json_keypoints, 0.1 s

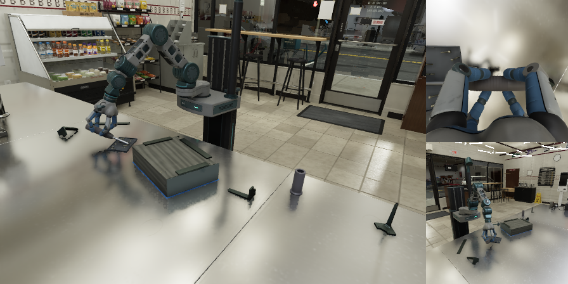R 696 -54 825, 34 -18 -93, -17 -98 13, 42, tips 0 -31 155, 31 0 155, 0 30 155, -31 0 155. Base. Camera 1299 1162 1358, -70 -58 -41, -65 76 5
{"arm": {"points": [656.0, -33.2, 935.6, 701.5, -23.9, 820.7, 690.9, -84.8, 828.5], "thumb": [0.0, -31.1, 155.1], "index": [31.0, 0.0, 155.1], "middle": [0.0, 30.2, 154.9], "ring": [-30.6, 0.0, 155.2]}, "base": [0.0, 0.0, 0.000]}

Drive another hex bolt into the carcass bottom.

{"arm": {"points": [655.8, -33.0, 936.5, 700.0, -30.9, 822.5, 692.0, -77.3, 828.4], "thumb": [0.0, -13.2, 147.4], "index": [-1.2, 1.0, 137.9], "middle": [3.0, -2.7, 135.9], "ring": [1.1, 1.0, 137.5]}}
